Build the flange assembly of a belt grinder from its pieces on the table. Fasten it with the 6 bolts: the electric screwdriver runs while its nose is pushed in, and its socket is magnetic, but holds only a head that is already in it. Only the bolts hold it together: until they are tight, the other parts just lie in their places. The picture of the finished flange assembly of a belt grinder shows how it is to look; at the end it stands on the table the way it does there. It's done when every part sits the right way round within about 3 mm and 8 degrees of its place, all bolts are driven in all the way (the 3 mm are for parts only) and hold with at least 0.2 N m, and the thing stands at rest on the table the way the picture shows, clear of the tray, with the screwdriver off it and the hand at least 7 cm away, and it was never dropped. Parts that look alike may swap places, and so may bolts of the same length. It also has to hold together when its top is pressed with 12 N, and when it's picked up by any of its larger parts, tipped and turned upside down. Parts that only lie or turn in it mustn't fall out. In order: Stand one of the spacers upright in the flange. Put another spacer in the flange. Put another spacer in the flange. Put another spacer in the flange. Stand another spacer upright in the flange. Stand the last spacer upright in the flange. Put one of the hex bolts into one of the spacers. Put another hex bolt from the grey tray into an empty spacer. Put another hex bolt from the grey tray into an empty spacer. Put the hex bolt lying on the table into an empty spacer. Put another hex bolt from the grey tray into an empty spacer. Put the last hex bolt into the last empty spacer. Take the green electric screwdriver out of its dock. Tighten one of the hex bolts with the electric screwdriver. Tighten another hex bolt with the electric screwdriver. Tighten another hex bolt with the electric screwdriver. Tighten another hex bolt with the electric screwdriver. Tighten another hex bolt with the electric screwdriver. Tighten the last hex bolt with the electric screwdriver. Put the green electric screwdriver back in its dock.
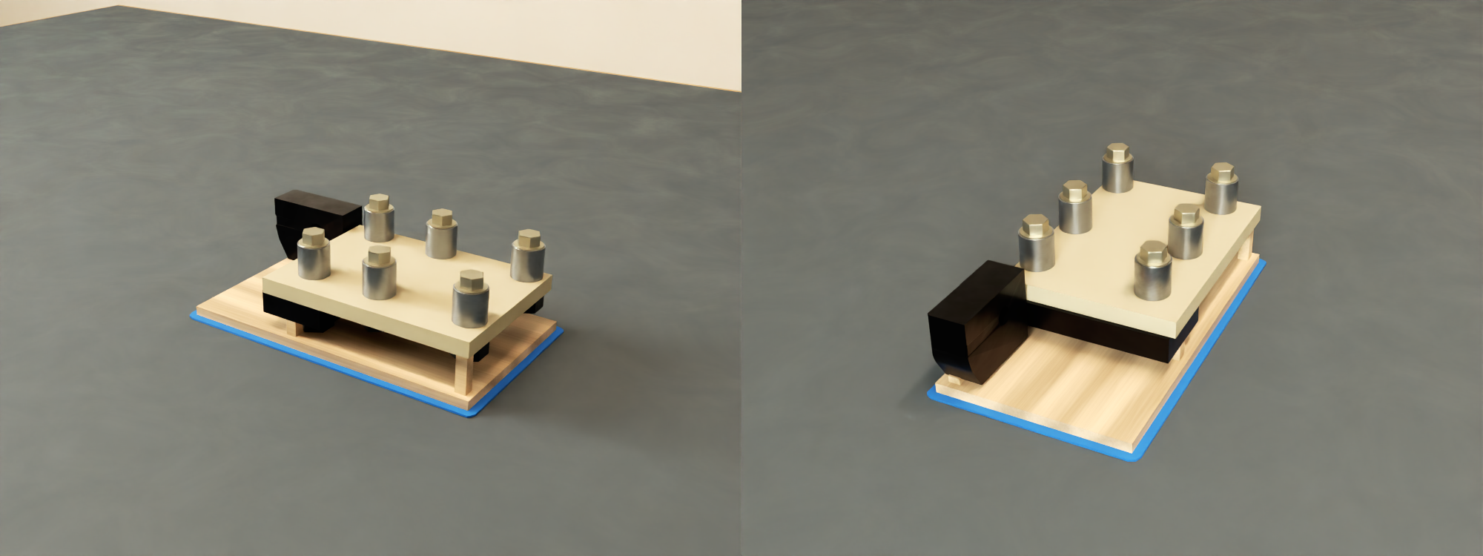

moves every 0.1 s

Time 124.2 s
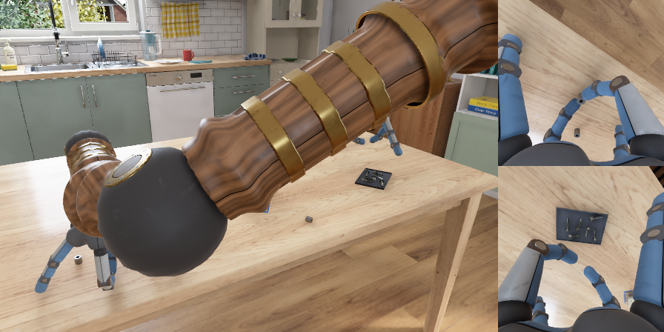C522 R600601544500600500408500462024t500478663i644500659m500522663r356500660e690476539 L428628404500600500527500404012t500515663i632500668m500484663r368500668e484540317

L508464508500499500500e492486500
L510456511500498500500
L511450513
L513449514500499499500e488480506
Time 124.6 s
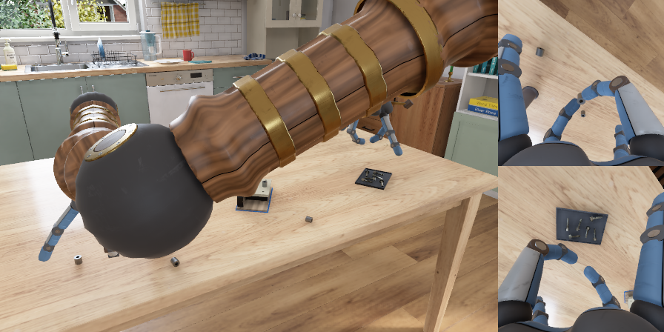C522 R601601544500600500408500462024t500478663i644500659m500522663r356500660e690476539 L432610408500600500529500404012t500515663i632500668m500484663r368500668e481534316

L513449514500498499500
L512448514500498499500
L513447515500498499500e487478511
L513448516
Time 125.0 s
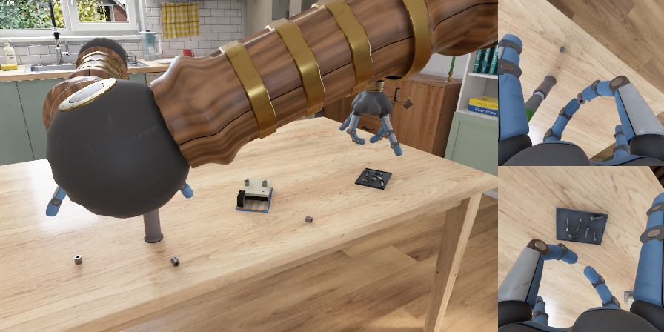C522 R600601544500600500408500462024t500478663i644500659m500522663r356500660e690476539 L437588415500600500532500405012t500515663i632500668m500484663r368500668e476525317

L516453519500498499500
L521459526500498499500e487476523
L527468533500498500500e484468527
L531480539499498500500
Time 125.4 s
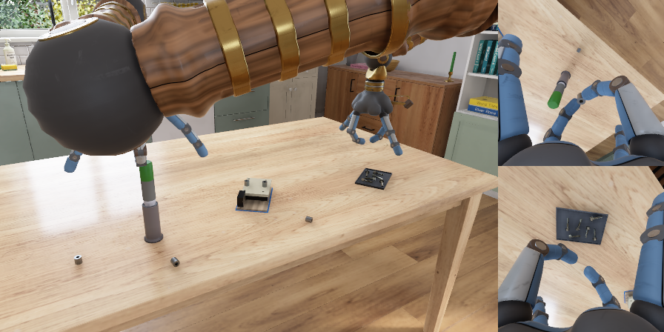C522 R600601544500600500408500462024t500478663i644500659m500522663r356500660e690476539 L446570426500600500535500406012t500515663i632500668m500484663r368500668e470514325

L534491543500498499500e492493540
L535497545
L535500544500498500500
L534500543500498500500e500501545
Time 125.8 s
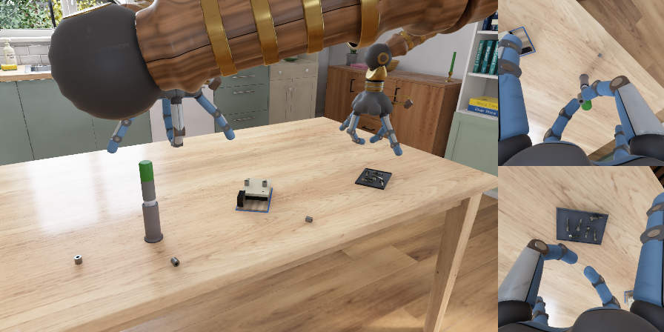C522 R601601544500600500408500462024t500478663i644500659m500522663r356500660e690476539 L460568446500600499538499407012t500515663i632500668m500484663r368500668e468512343

L533499543
L534499543501499500500
L534500543501498500500e505500545
L533500542501498500500
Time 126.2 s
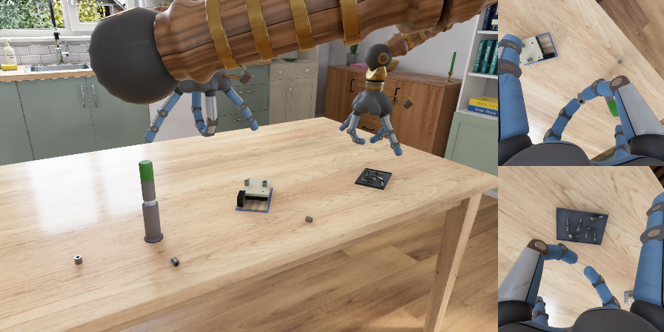C522 R601601544500600500408500462024t500478663i644500659m500522663r356500660e690476539 L475568465500600499540499408012t500515663i632500668m500484663r368500668e469512362

L533499542501498500500
L534499543501498500500e512498547
L533499543501498500500
L533499543
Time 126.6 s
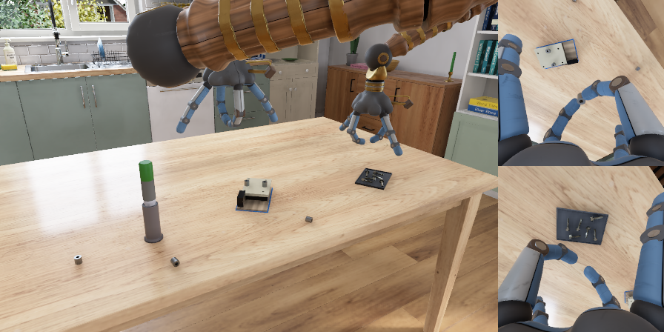C522 R601601544500600500408500462024t500478663i644500659m500522663r356500660e690476539 L489568485500600499543499410012t500515663i632500668m500484663r368500668e474511383

L532503541501499500500e519498545
L531511539501498500500
L527522535501498500500
L522534528501498500500e521513528
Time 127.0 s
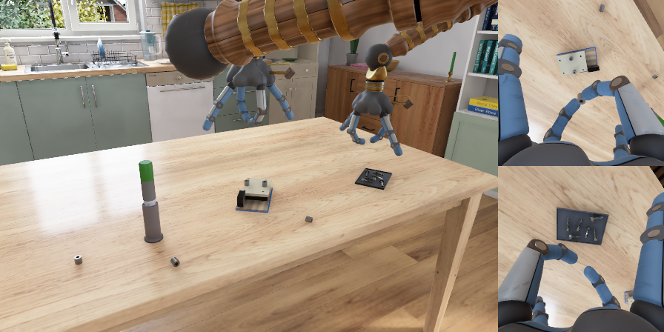C522 R601601544500600500408500462024t500478663i644500659m500522663r356500660e690476539 L502573503501600499545498411012t500515663i632500668m500484663r368500668e483512401

L517543522502498500500
L513547516502498500500
L511549513502498501500
L511550512501498501500
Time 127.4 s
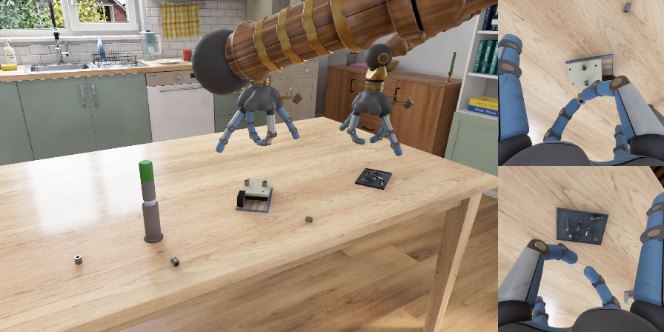C522 R601601544500600500408500462024t500478663i644500659m500522663r356500660e690476539 L509593512501600499548499412012t500515663i632500668m500484663r368500668e491521409

L511549512
L509544510501499500500
L507536507502499500500
L505525504502499501500
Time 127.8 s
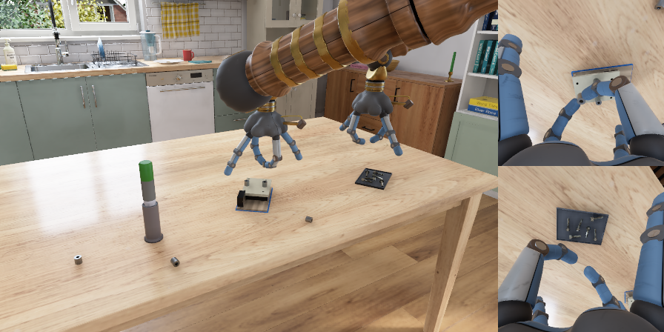C522 R601601544500600500408500462024t500478663i644500659m500522663r356500660e690476539 L513613517501600499550499413012t500515663i632500668m500484663r368500668e500529414

L503515502
L500506500
hold
L500499498
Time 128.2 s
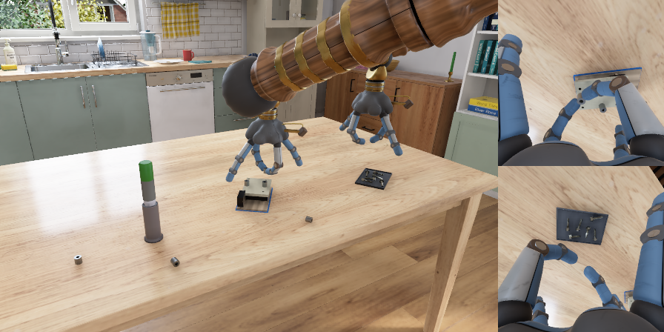C522 R601601544500600500408500462024t500478663i644500659m500522663r356500660e690476539 L514617518500600500550500414012t500515663i632500668m500484663r368500668e502531415

hold
hold
hold
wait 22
L501502499
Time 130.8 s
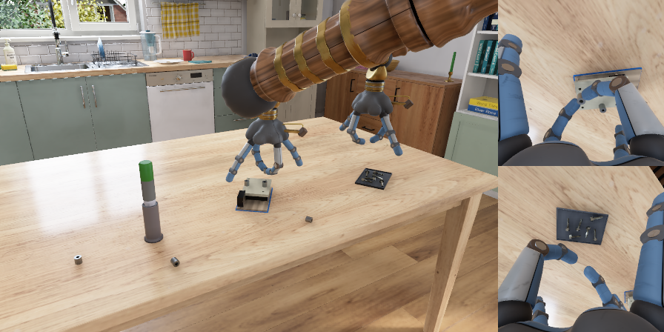C522 R601601544500600500408500462024t500478663i644500659m500522663r356500660e690476539 L514617518500600500550500414012t500515663i632500668m500484663r368500668e502531415

L501506501
L501510501
L501512500
L501511498e506501504
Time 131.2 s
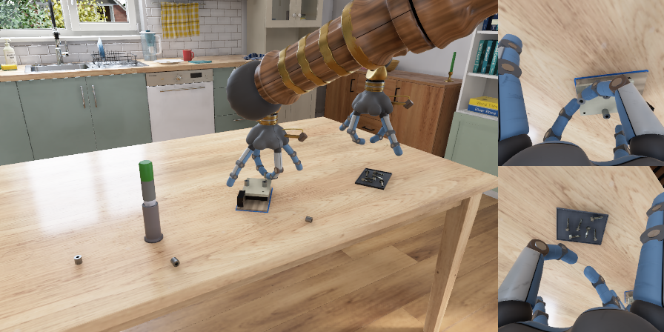C522 R601601544500600500408500462024t500478663i644500659m500522663r356500660e690476539 L515622519500600500550500413012t500515663i632500668m500484663r368500668e504533416

L500508498
L499504498t500499500m500502499
Lt500501500m500501500
Lm500498500
Lt500503500i502500499m500496500r498500499
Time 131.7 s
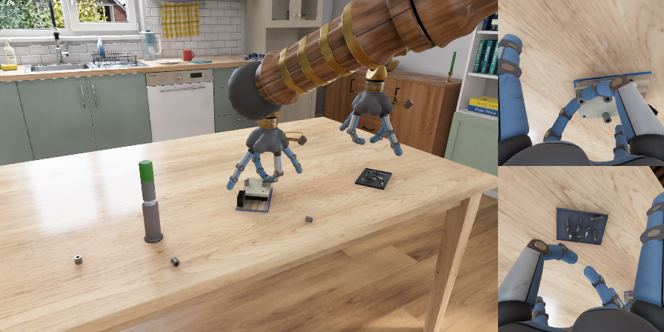C522 R601601544500600500408500462024t500478663i644500659m500522663r356500660e690476539 L514624518500600500550500414011t500516663i632500668m500485663r368500668e504533416

Lt500506500i506500496m500493500r494500496
Li510500493r490500493
Li510500492r490500492
Li508500493
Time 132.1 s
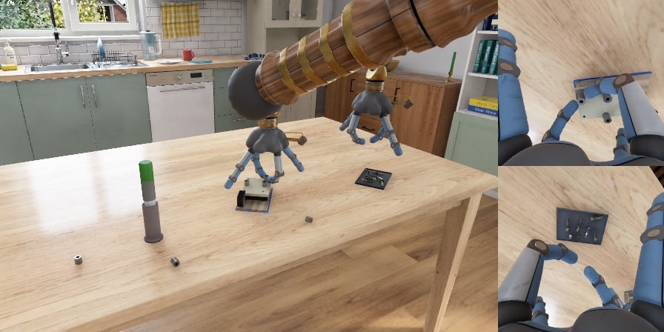C522 R601601544500600500408500462024t500478663i644500659m500522663r356500660e690476539 L514624518500600500550500414023t500522663i640500662m500479663r359500662e504533416

Li505500496r496500496
Li503500497r495500496
hold
hold
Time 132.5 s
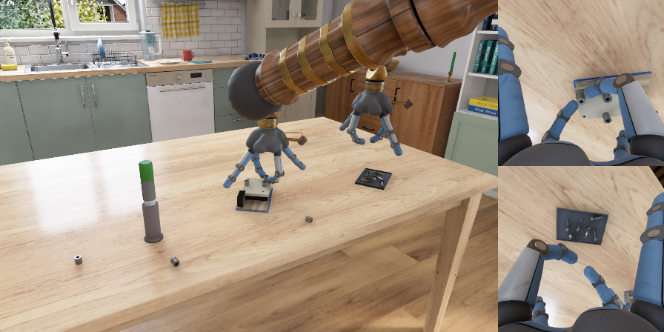C522 R601601544500600500408500462024t500478663i644500659m500522663r356500660e690476539 L514624518500600500550500414024t500522663i643500660m500478663r356500659e504533416

Li504500496r498500498
Li505500496
hold
Li505500496
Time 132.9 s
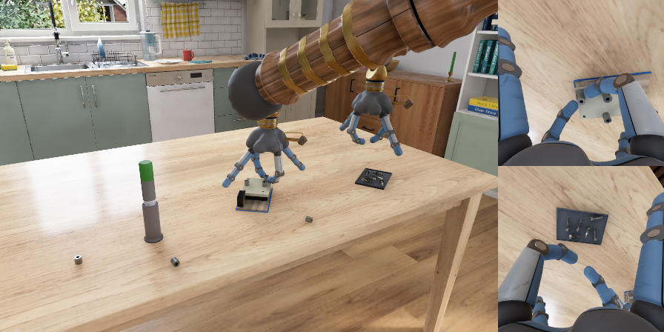C522 R601601544500600500408500462024t500478663i644500659m500522663r356500660e690476539 L514624518500600500550500414024t500522663i643500660m500478663r354500657e504533416

Li502500498
hold
hold
Li502500498
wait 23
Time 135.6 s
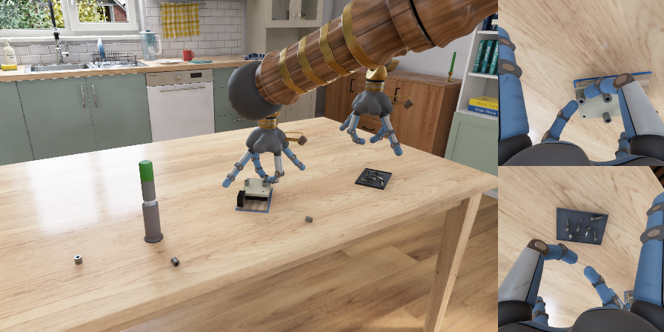C522 R601601544500600500408500462024t500478663i644500659m500522663r356500660e690476539 L514624518500600500550500414024t500522663i644500660m500478663r354500657e504533416

L500496499
L500488499
L500480498
L500473498
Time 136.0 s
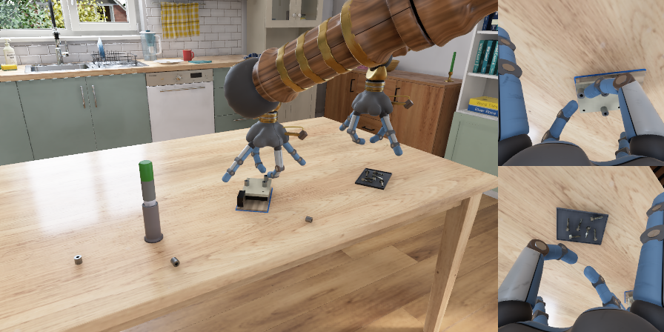C522 R601601544500600500408500462024t500478663i644500659m500522663r356500660e690476539 L514618518500600500550500414024t500522663i644500660m500478663r354500657e503532415

L500466498
L500457498e491481503
L500451498
L500447498
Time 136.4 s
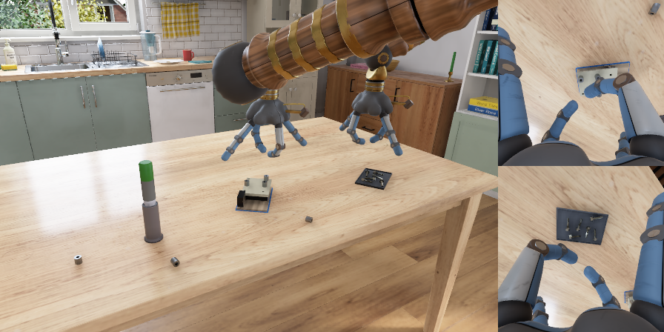C522 R601601544500600500408500462024t500478663i644500659m500522663r356500660e690476539 L514599518500600501550501414024t500522663i644500660m500478663r354500657e498525414

L500446498e492475505
L498446498
L494449494
L486455486e487480494
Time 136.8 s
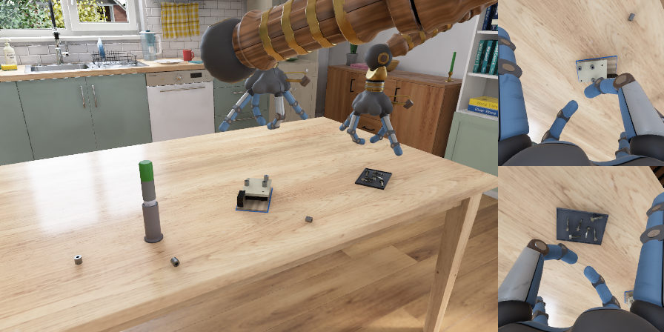C522 R601601544500600500408500462024t500478663i644500659m500522663r356500660e690476539 L512577516500600501550501414024t500522663i644500660m500478663r354500657e493515414

L476464478
L467478470
L461490466499501499500e479498470
L459497464
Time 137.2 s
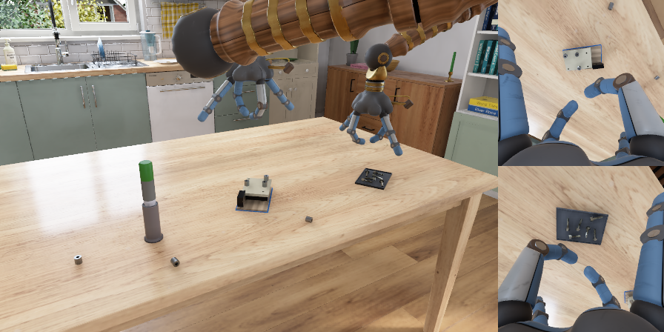C522 R601601544500600500408500462024t500478663i644500659m500522663r356500660e690476539 L498568504500600501549501413024t500522663i644500660m500478663r354500657e483511402

L459499464
L460499463500501500500e484501467
L460499463
L459499463499501500500
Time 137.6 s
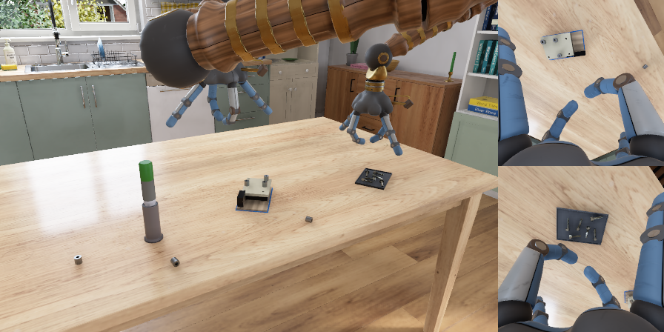C522 R601601544500600500408500462024t500478663i644500659m500522663r356500660e690475539 L480568488500600501548501413024t500522663i644500660m500478663r354500657e476512386

L459500462e488499469
L458499463
L458499463500501500500
L460500464e492498471
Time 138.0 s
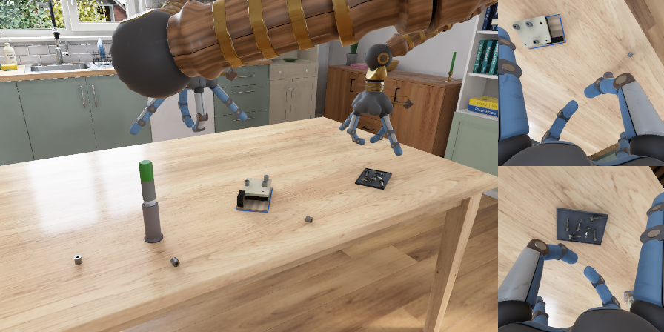C522 R601601544500600500408500462024t500478663i644500659m500522663r356500660e690476539 L462568472501600500547500412024t500522663i644500660m500478663r354500657e471513370

L462500464
L461499465499501500500
L460500465e496496476
L460499464500501501500
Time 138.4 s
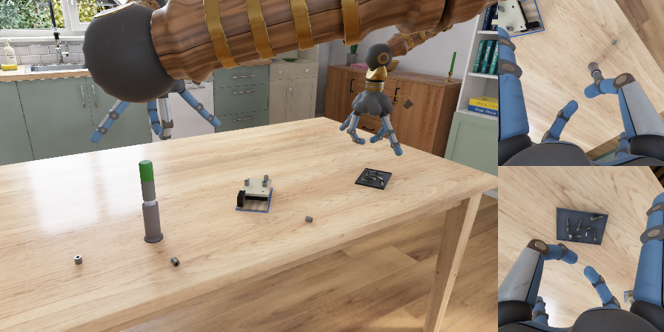C522 R601601544500600500408500462024t500478663i644500659m500522663r356500660e690476539 L445569457501600500546499411024t500522663i644500660m500478663r354500657e468512358

L460498463
L460498463e497494480
L460499464500501500500
L460499465
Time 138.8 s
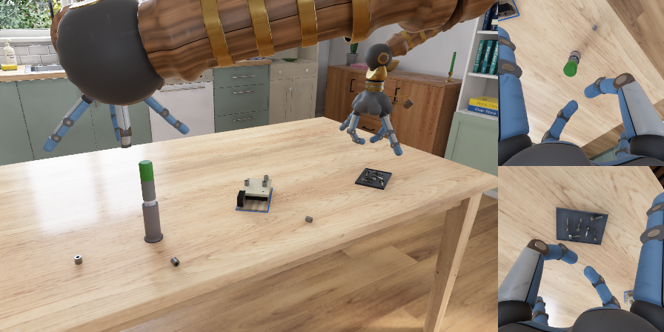C522 R601601544500600500408500462024t500478663i644500659m500522663r356500660e690476539 L427568441501600500544500410024t500522663i644500660m500478663r354500657e467510346

L461500465e498493487
L461500464500501501500
L462504463
L465514467
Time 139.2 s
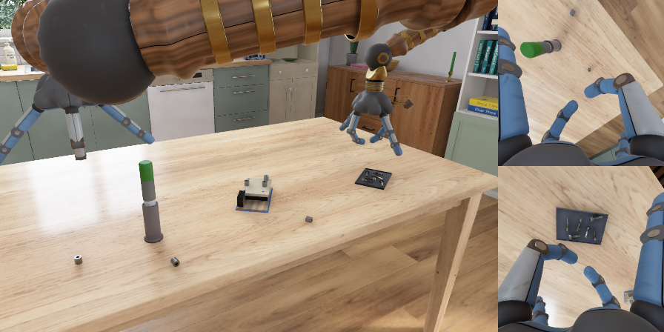C522 R601601544500600500408500462024t500478663i644500659m500522663r356500660e690476539 L410570426501600500543500410024t500522663i644500660m500478663r354500657e467508339

L470526472e502505499
L480539480
L489548488
L497553495
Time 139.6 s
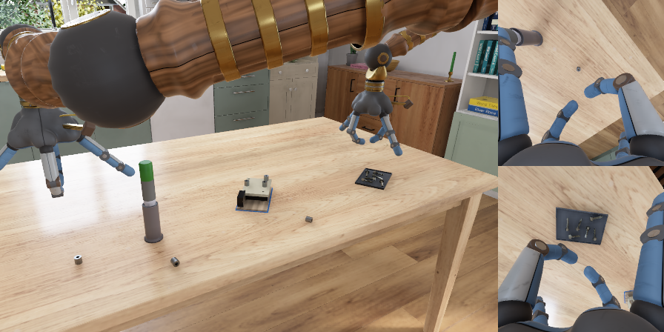C522 R600601544500600500408500462024t500478663i644500659m500522663r356500660e690476539 L401588418501600500543500410024t500522663i644500660m500478663r354500657e469514338

L500552499e505523511
L502552500
L502550499500501501500
L502544499
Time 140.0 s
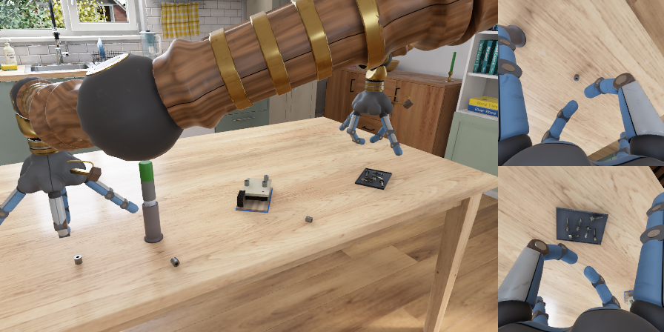C522 R601601544500600500408500462024t500478663i644500659m500522663r356500660e690476539 L401610418501600500543499410024t500522663i644500660m500478663r354500657e472524342

L502536500500500501500e505513514
L502525501
L502515501
L502506500
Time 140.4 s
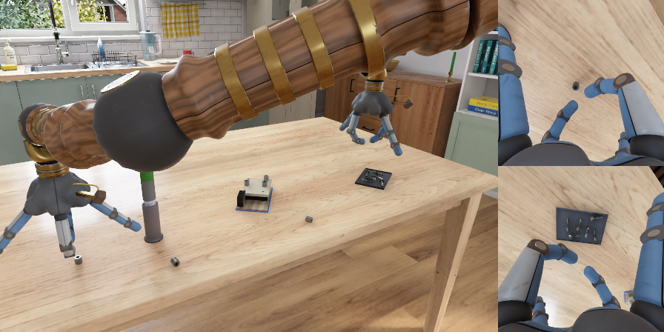C522 R600601544500600500408500462024t500478663i644500659m500522663r356500660e690476539 L402621418501600500543500410024t500522663i644500660m500478663r354500657e473528345

hold
hold
hold
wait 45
L502503503
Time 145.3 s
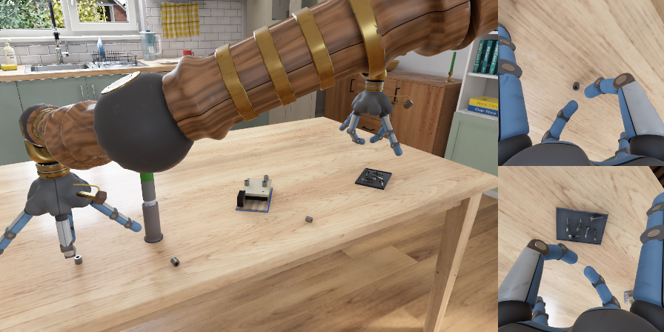C522 R601601544500600500408500462024t500478663i644500659m500522663r356500660e690476539 L402621418500600500543500410024t500522663i644500660m500478663r354500657e474529345

L504507507
L505511507
L503512502
L502513500
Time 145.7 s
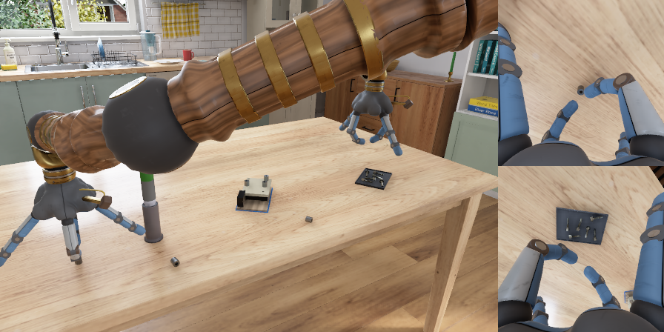C522 R601601544500600500408500462024t500478663i644500659m500522663r356500660e690476539 L403625421501600500543500410024t500522663i644500660m500478663r354500657e474531348

L501512500
L501512499
L501511499
L501507499
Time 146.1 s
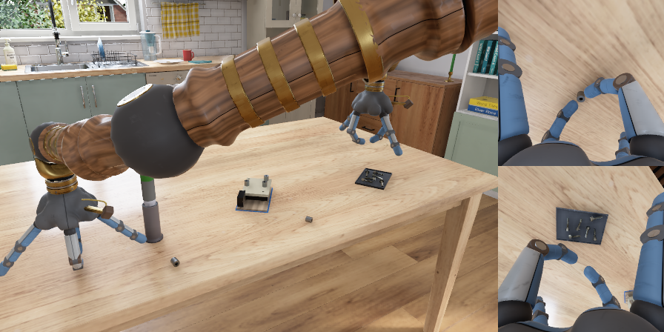C522 R601601544500600500408500462024t500478663i644500659m500522663r356500660e690476539 L403631421501600500543500410024t500522663i644500660m500478663r354500657e476533351

hold
hold
Lt500496500i502500498m500504500
Lt500495500m500505500
Lt500495500m500505500
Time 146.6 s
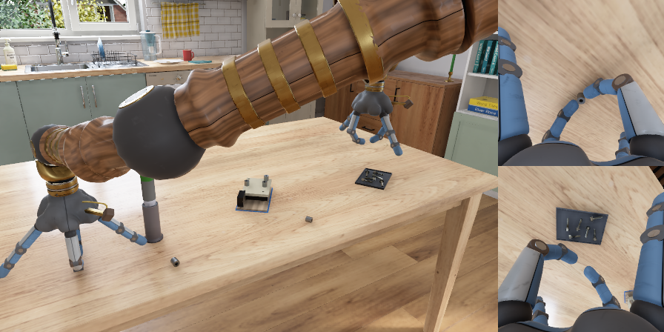C522 R601601544500600500408500462024t500478663i644500659m500522663r356500660e690476539 L403632421500600500543500410019t500519663i643500660m500481663r354500657e476533351

Lt500495500m500505500
Lt500495500m500505500
Lt500500499m500501499
Lt500499498i501500499m500503497r504500503
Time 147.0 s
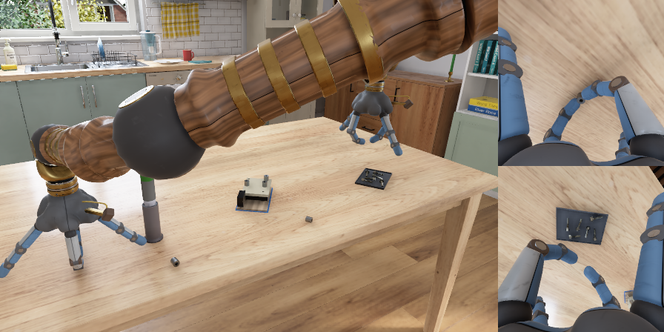C522 R601601544500600500408500462024t500478663i644500659m500522663r356500660e690476539 L403631421500600500543500410012t500515664i643500660m500484664r354500657e476533351

Li499500501r507500506
Lt500497499i497500502m500504498r508500506
Li497500502r507500506
Lt500497499r508500506
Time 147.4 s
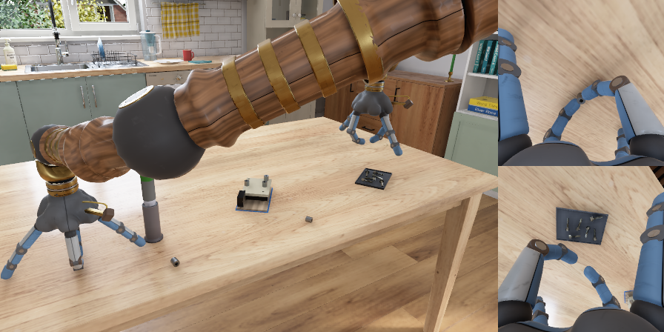C522 R601601544500600500408500462024t500478663i644500659m500522663r356500660e690476539 L403632421500600500543500410012t500516663i639500663m500484663r362500663e476533351

Li495500504
Li493500505r505500503
hold
Li497500502
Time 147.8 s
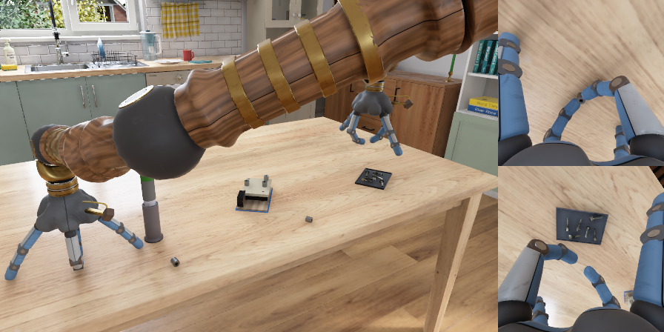C522 R601601544500600500408500462024t500478663i644500659m500522663r356500660e690476539 L403632421500600500543500410012t500515663i633500668m500484663r367500668e476533351

Li498500501r501500501
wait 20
L501496499
L501489499
L501480499e495490498
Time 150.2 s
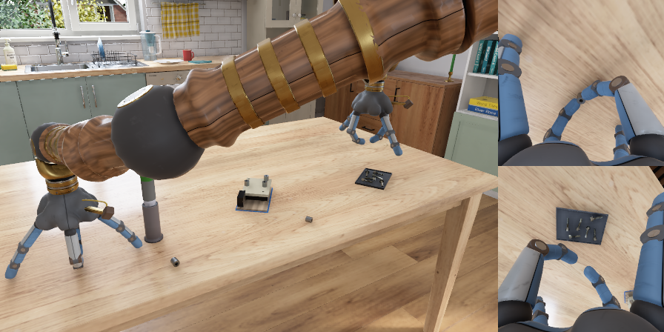C522 R600601544500600500408500462024t500478663i644500659m500522663r356500660e690476539 L403630421500600500543500410012t500515663i632500668m500484663r368500668e476533350

L501471499
L501461500
L500452500
L500448500e490477495
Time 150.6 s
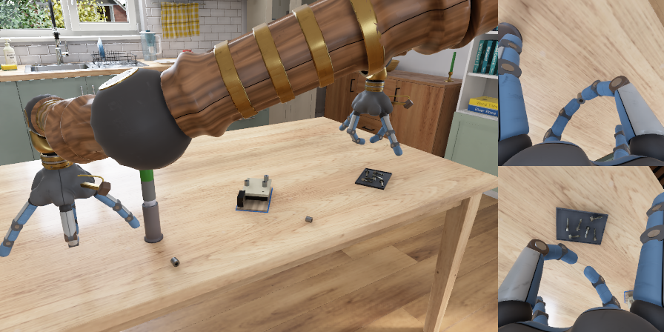C522 R601601544500600500408500462024t500478663i644500659m500522663r356500660e690476539 L403614421500600500543500410012t500515663i632500668m500484663r368500668e473527344

L500445500
L500444500
L501444500e491474500
L503445502
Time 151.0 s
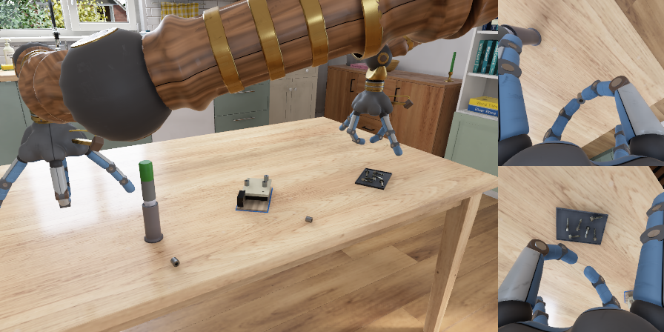C522 R601601544500600500408500462024t500478663i644500659m500522663r356500660e690476539 L403590421500600500543500410012t500515663i632500668m500484663r368500668e469516339

L507447506
L515455514
L525465524e496485514
L533478532499499499500
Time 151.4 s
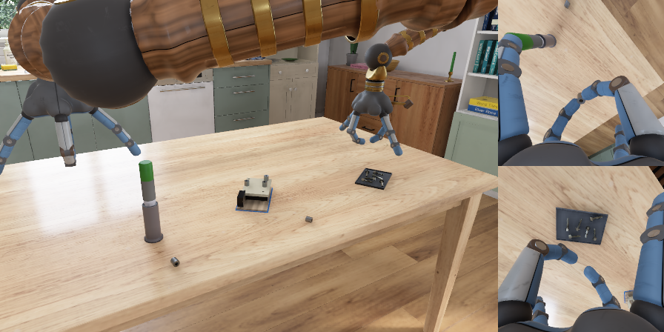C522 R601601544500600500408500462024t500478663i644500659m500522663r356500660e690476539 L409571427500600500543500410012t500515663i632500668m500484663r368500668e467508340

L537488535
L539496537500499500500e500502523
L538499538
L539500538500499499500
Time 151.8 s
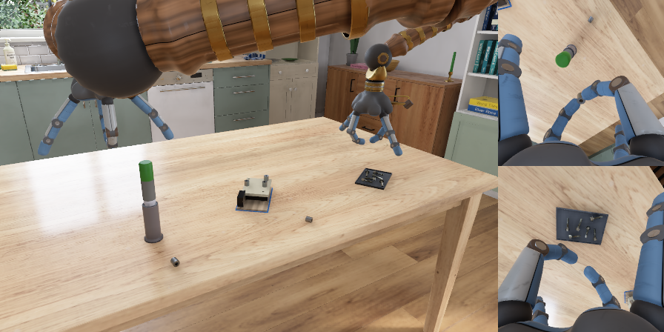C522 R601601544500600500408500462024t500478663i644500659m500522663r356500660e690476539 L425568444499600500545500411012t500515663i632500668m500484663r368500668e467508348

L540502537e503504529
L540501537
L539499536501499500500
L539498537e505502532
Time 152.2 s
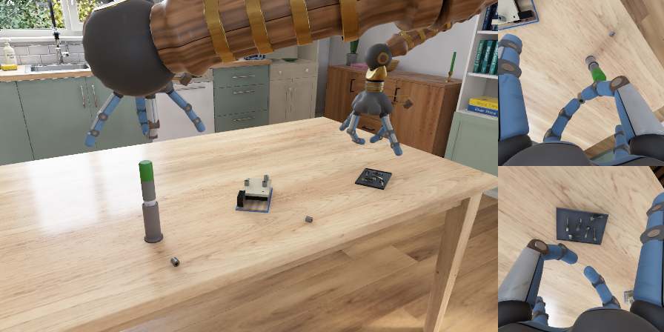C522 R601601544500600500408500462024t500478663i644500659m500522663r356500660e690476539 L442569461500600500546500411012t500515663i632500668m500484663r368500668e468510360

L539498537
L539498537500499499500
L539498538e510499539
L539499538501499500500
